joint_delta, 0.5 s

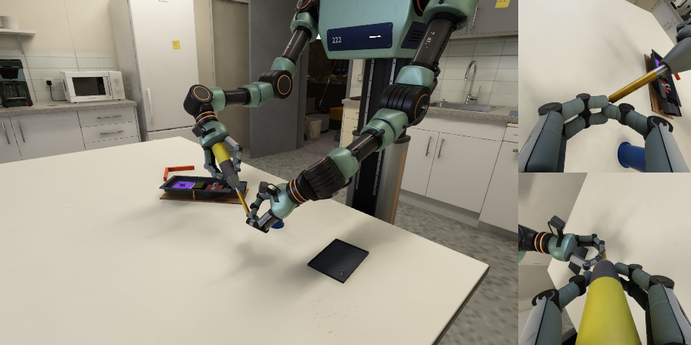R joints 32 -3 57 39 -88 58, 586 -51 954, 0 67 -75, 55 -63 -56, 28, tips 0 -24 145, 12 21 146, -12 21 146. L joints 22 -3 49 53 -56 37, 584 40 849, 33 -71 -62, -56 -68 48, 0, tips 0 5 129, 12 -3 131, -12 -2 130. Torso joints 868. Base. Camera 984 568 1221, -59 -73 -35, -78 63 0

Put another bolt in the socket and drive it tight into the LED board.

R500498500499498747485t500524490i500479493m500483494 L499501500500500500500t500495497i500504497m500503498 B500500500
